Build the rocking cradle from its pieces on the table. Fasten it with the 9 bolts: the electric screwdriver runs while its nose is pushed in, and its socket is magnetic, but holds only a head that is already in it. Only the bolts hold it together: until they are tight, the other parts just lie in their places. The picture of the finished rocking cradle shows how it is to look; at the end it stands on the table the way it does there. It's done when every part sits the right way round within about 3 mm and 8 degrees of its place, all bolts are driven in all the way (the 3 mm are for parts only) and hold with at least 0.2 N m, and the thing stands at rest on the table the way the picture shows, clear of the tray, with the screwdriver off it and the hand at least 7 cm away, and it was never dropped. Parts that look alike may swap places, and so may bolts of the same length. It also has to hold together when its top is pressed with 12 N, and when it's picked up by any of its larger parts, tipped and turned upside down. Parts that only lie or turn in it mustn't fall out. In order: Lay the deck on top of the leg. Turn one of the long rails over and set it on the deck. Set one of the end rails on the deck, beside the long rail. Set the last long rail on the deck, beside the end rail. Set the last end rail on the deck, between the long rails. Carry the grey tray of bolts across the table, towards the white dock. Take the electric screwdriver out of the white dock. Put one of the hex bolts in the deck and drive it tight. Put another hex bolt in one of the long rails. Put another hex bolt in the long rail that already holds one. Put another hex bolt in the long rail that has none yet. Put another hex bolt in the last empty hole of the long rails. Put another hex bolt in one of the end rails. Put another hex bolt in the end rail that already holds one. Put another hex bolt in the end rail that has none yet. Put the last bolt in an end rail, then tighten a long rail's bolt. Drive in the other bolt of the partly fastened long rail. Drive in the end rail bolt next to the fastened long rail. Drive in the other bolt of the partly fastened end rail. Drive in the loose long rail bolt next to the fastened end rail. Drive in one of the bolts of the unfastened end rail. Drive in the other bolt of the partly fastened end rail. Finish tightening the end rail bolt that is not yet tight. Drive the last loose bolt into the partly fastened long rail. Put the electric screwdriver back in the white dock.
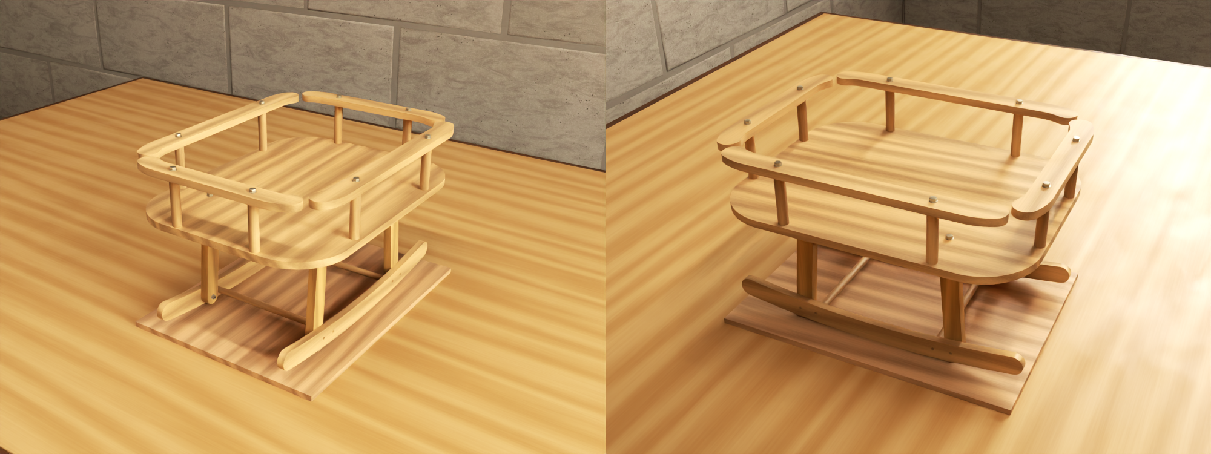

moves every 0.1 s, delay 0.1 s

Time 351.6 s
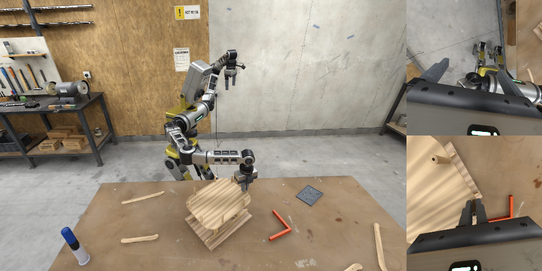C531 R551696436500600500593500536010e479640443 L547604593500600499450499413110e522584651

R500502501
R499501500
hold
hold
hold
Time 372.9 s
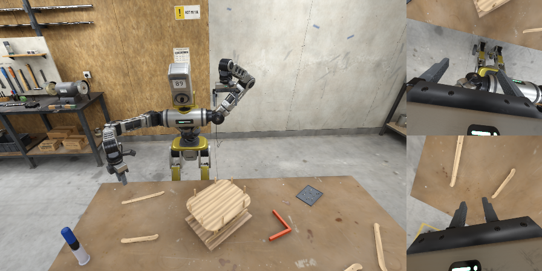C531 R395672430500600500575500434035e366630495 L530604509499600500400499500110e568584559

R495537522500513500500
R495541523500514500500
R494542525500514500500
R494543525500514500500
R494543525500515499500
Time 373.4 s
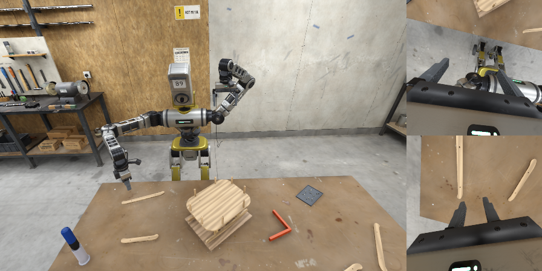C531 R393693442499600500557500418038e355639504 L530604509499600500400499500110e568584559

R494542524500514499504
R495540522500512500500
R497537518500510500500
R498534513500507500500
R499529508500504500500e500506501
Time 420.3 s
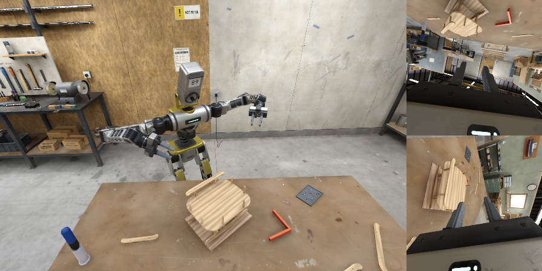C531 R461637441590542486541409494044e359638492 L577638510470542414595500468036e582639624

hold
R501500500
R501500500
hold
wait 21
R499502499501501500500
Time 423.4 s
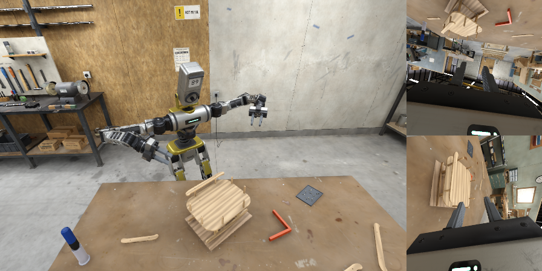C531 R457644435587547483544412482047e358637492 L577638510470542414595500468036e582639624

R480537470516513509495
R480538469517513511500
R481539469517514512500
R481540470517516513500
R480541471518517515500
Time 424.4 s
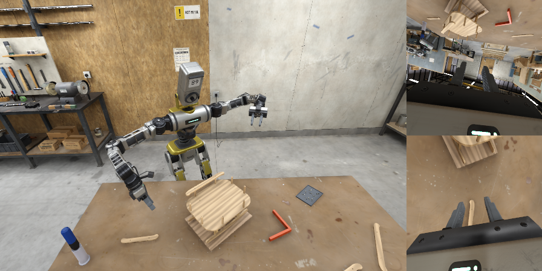C531 R435690404540591488539471413044e374649473 L577638510471542414595500468036e582639624

R483546481510518520500
R485544483507516519500
R488542486505513517500
R491539491504510513500
R494535495502507508500
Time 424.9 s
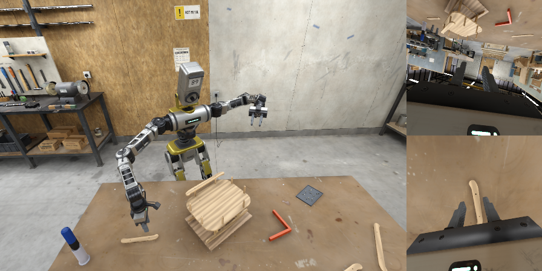C531 R427714395505600499516498401040e390655462 L577638510470542414595500468036e582639624

R497528497500503504500
R498521499
R498515500
R499509500
R500504499
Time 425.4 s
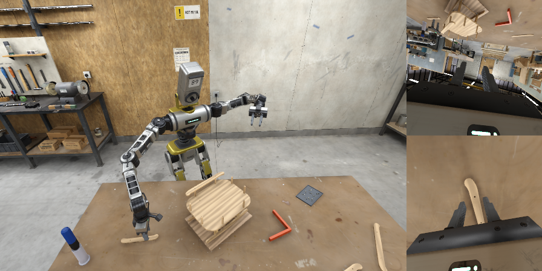C531 R425727395500600500512500401040e396660460 L577638510470542414595500468036e582639624

hold
hold
hold
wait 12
R500502500
R500505499
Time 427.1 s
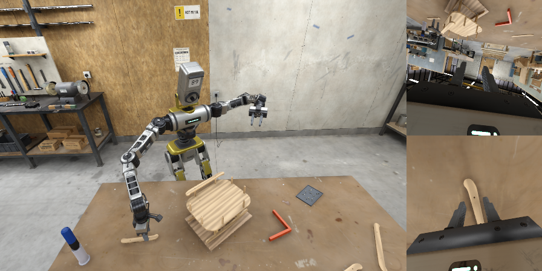C531 R425728394500600499512499401040e397660460 L577638510470542414595500468036e582639624

R500509499
R499512500
R499512501
R500510501
R500506500
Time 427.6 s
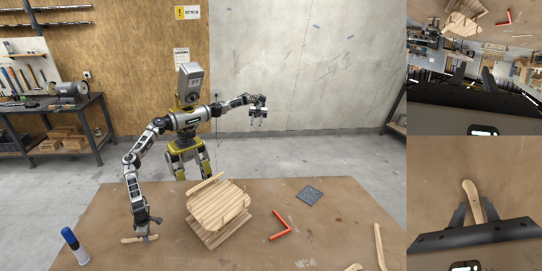C531 R424733394500600500512500401040e398662460 L577638510470542414595500468036e582639624

R500503499
R499502499
hold
R500500500
R501499500500500500460
hold
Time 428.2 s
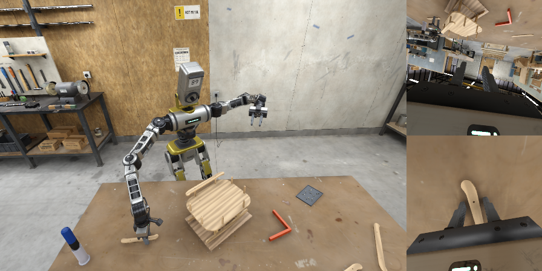C531 R424735394500600500512500401040e399663460 L577638510470542414595500468036e582639624

R500500500
hold
hold
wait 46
R500499500 L498501499500501501500
R500495500 L493504496500504502500
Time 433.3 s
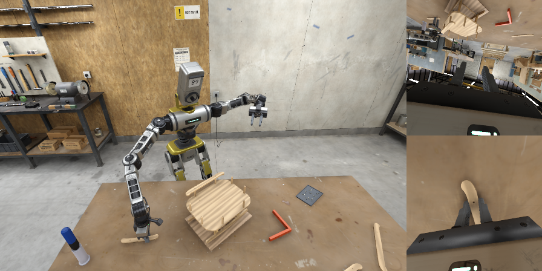C531 R424735394500600499512500401020e399663460 L577638510470542414595500468036e582639624

R501489501 L487509491500507505503
R501481502 L480513487499511509500
R504475505501499498500 L473516484498515513503
R508471512501497496500 L466518482498517516500
R513470520502495493500 L463520480497517519500
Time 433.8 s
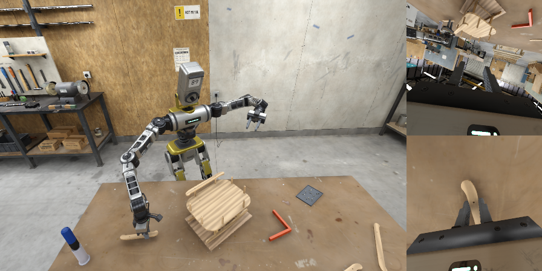C531 R425727395501600500512500401020e395660460 L568643505451536421587512452043e586641618

R516470528503493490500 L464520478496515522500
R521471534503492488500 L467519477495513524500
R525471536504492487500 L469518477495510524500
R528471537505492487500 L471517477495507523505
R528472536505492486500 L472514478496504520500
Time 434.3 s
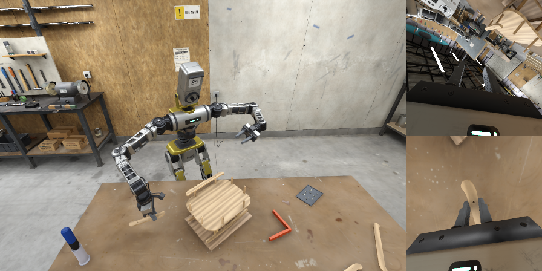C531 R436710410519598504524499403020e382655466 L548654493423504437559539430043e592651600

R529472535506493485500 L474510480498502515500
R530472534507493485500 L478504483499501509497
R532472533507494485500 L484501487499500505500e499509484
R534472533508495484500 L489499491
R535471533509496483500 L494499495
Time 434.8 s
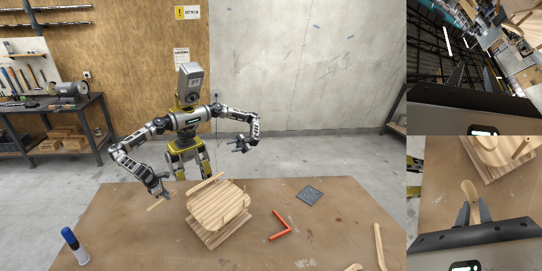C531 R452694429543588517537500407020e377652470 L535659483422481441545550426045e591664587

R535470533509497482500e498498501 L498500498
R536471531510498481500
R538472528512499481500
R540474526513500480500 L500499500
R541475523514502480500
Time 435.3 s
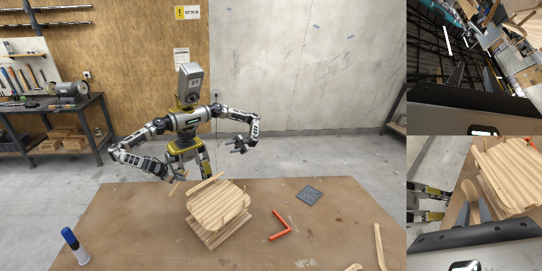C531 R473678446568565534542503409020e377653470 L533658482422481440545550426045e591664585

R541474522516503481500
R542473520518504482500
R542472519519504484500
R540472520520503486500
R539472521522503487500
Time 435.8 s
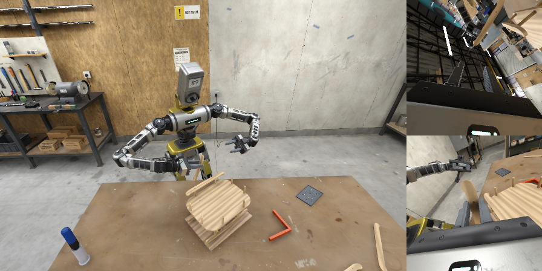C531 R496664457587525543540516410020e384661466 L533658482422481440545550426045e591664585

R539472520523502489500
R538474517522501491500
R535479512519501494500
R528484507515501496500
R519489504511500497500
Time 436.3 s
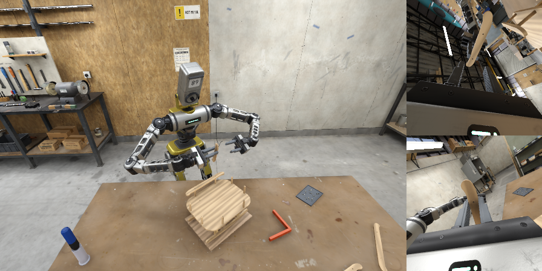C531 R517649467590489543543543420020e400671462 L533658482422481440545550426045e591664585

R511494503507500498500
hold
hold
hold
hold
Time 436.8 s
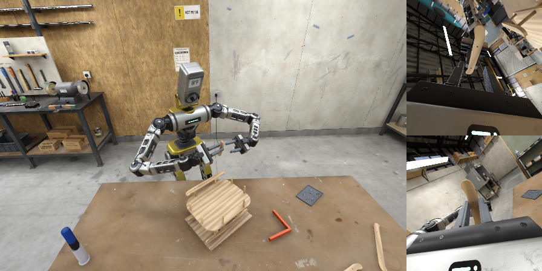C531 R523646468589481541544550426020e405673461 L533658482422481440545550426045e591664585

hold
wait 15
L496499497
L491498492
L485496487500501500500
L480496484
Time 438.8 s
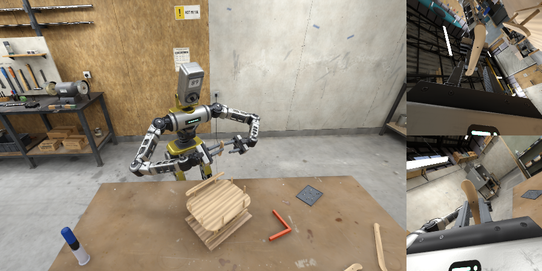C531 R523646468589482541544550426020e405673461 L530657479422481441544550425045e591665583

L480496485
L483495488
L488496492
L493498495
L497499498
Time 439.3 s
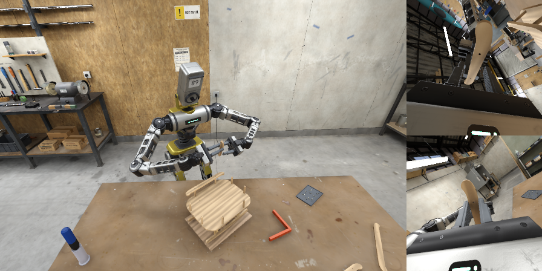C531 R523646468589482541544550426020e405673461 L521655473421481441544550425045e590667573

hold
hold
L500500500500500500460
L500500500500500500460
L500500500500500500464
L500500500
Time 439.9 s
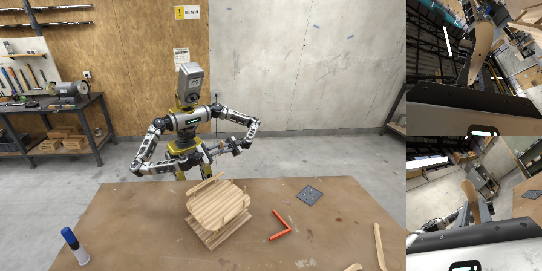C531 R523646468589482541544550426020e405673461 L521655473421481441544550425021e590667573

hold
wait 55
R500500500500500500524
hold
hold
hold
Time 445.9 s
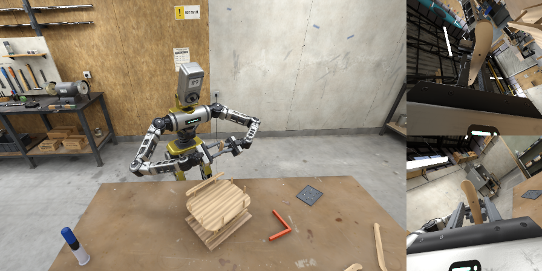C531 R523646468589482541544550426044e405673461 L521655473421481441544550425020e590667573

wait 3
R497501498
R492502496
R485503493 L502500501
R478504490 L504501502
R472504487 L507501501502498501500
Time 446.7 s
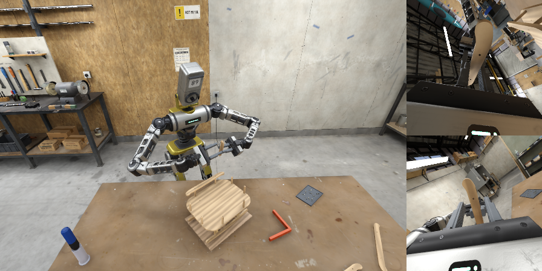C531 R518647466589482541544550426044e402673462 L521655473421481441544550425020e590667573

R468502484 L509499498503496501500
R464500483 L510497489506491502500
R461498483 L509497480510486502500
R459493483 L507498470514481501500
R458488483 L507498464517478500500
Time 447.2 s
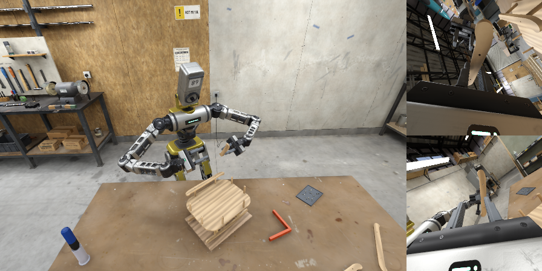C531 R498647457590482541544550425044e388670468 L526655467433488427554560441020e591664574

R458486483 L509500465518477498500
R459485484 L512503470519477495500e501441473
R459483485 L516506476521477492500
R459483486 L519509482522479490500
R463484488 L521511486522480489500
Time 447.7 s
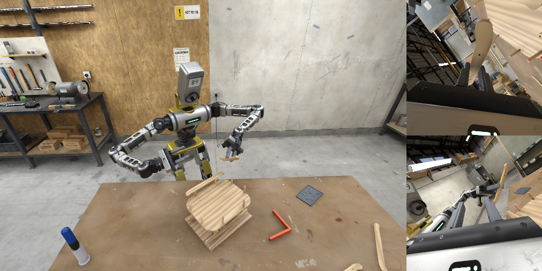C531 R475639449590482541544550425044e374659475 L532656450470523407575565492020e591638560

R468486490 L521513489523482488500
R477490494 L518514492525484488500e468447475
R486494497 L515515495526486489500
R494497498 L510519497527488491500
R498500499 L507521498527490492500
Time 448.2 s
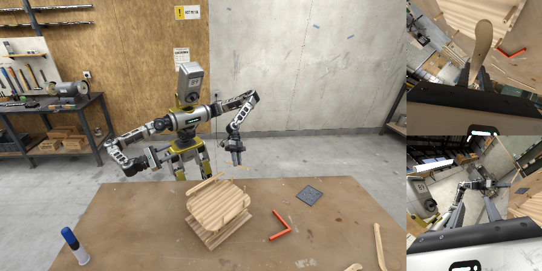C531 R461633446589482541544550425044e367650479 L542664445508565424583538541020e576608547

L503523500527492493500
L500524501526493494500
L499527501521495496500
L500528500515497498500
L501525500508499499500
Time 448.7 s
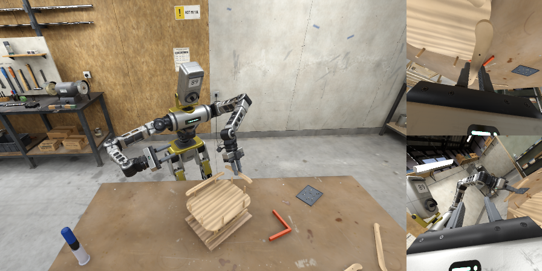C531 R461634446589482541544550426044e367650480 L543677445525589462579504561020e560607530

L500520500503499499500
L500513500
L500508499500500500500
L500504499
hold
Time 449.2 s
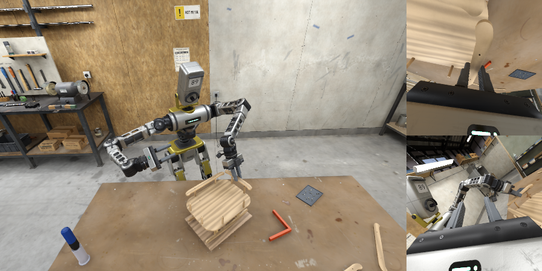C531 R461634446589482541544550426044e367650480 L544685445527591467578500562020e558613526

hold
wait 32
L500502500
L500504501e498499500
L500506501
L500506501501500501500
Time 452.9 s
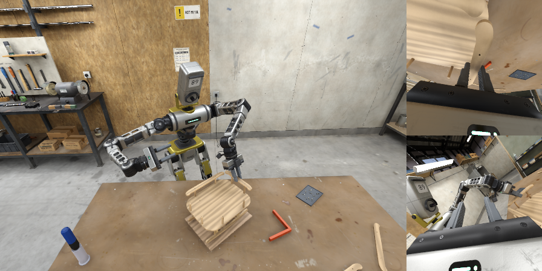C531 R461634446589482541544550426044e367650480 L544686445526591467578500562020e557613525

L500506501
L500504500500500500500
L500503500
R500500500 L500502500
hold
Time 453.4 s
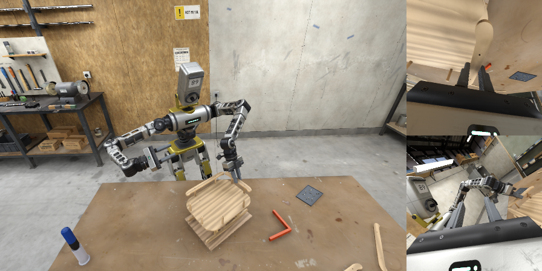C531 R461633446589482541544550426044e367651480 L544689445526591468578500562020e557615525

L500501500500500500516
hold
hold
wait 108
L500499500
L500495499
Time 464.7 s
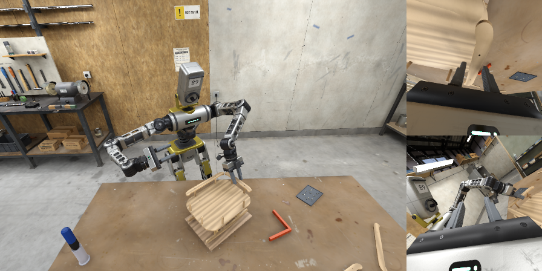C531 R461633446589482541544550426044e367651479 L544689445526591467578500562036e557615525

L500490499
L500483502
L502477506501499500500
L507473512502498500500e503483512
L512471517503497500500
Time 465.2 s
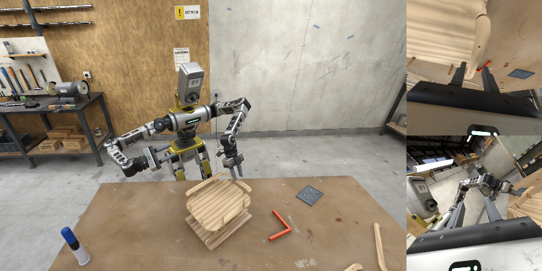C531 R461633446589482541544550426044e367651479 L544682446526591468578500563036e558612527

L518471525503496501500
L523474532504496501500
L525476536504498501500e520484532
L525477538503499502500
L525478540501501502500
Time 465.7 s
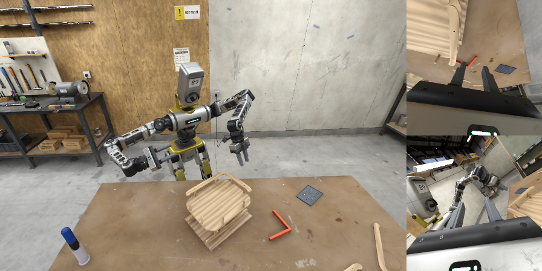C531 R461633446589482541544550426044e367650479 L555667461527593475574497567036e566602540

L525478541500504503500e523494548
L524479542500505503500
L522481542499506502500
L521483542498506502500
L521483544498504501500e514510552
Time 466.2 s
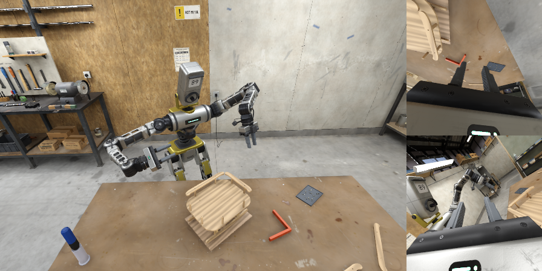C531 R461634446589482541544550426044e367650480 L568655483520594473579501561036e580600567

L520481546498502499500
L517480547498500498500
L513482541498498497500
L510484534499497497500e503517528
L507488524500497497500
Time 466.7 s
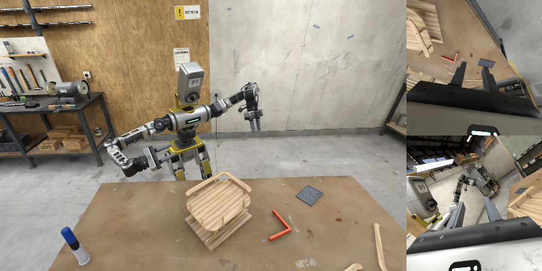C531 R461633446589482541544550426044e367650480 L579645507521592467581503559036e586608594

L504493515500497498500
L502497507
L501499502
hold
L500500500
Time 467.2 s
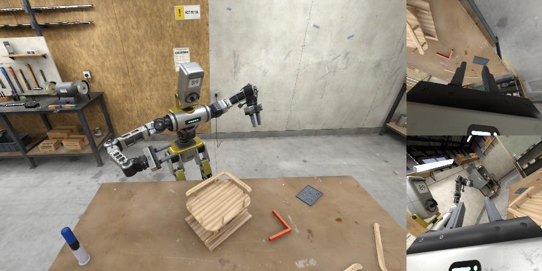C531 R461633446589482541544550426044e367651479 L581641515525591467579501562036e586612599

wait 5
R501500500 B500500503
R503500500500499500500 L501500503 B500500509
R508500500500498500500 L503500508500498500500 B500500518
R513500500500497500500 L505500513500497500500 B500500528
R516500501500496500500 L506500516500496500500 B500500537
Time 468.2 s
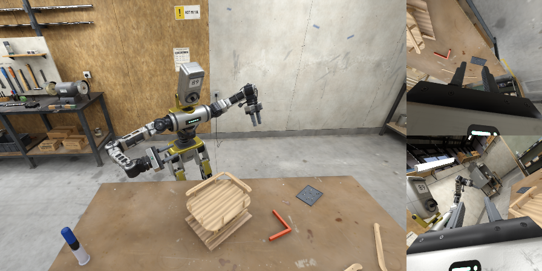C531 R466634446588482545548550428044e371653475 L583641520526591469576501565036e586613604

R517500502500496500500 L506500517500496500500 B500500545
R516500502500496500500 L504500516500496500500 B500500552
R515500503500497500500 L503500515500496500500 B500500559
R513500503500497500500 L502500514500497499500 B500500565
R512499504500497500500 L501500513500497500500 B500500570
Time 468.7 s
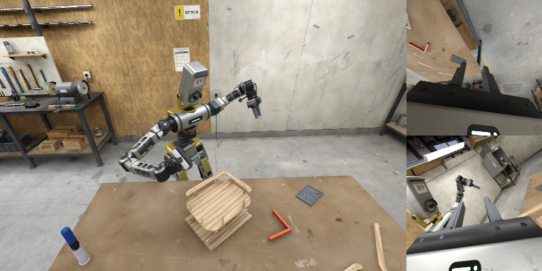C531 R497634449573482566564550442044e399660455 L591641551533591476557501582036e576619631

R510500504 L500500511500497500500 B500500574
R508500504500499500500 L499500509 B500500577
R506500503500498500500 L499500507501499500500 B500500579
R504500502 L499500505 B500500580
R502500501 L499500503500499500500 B500500579
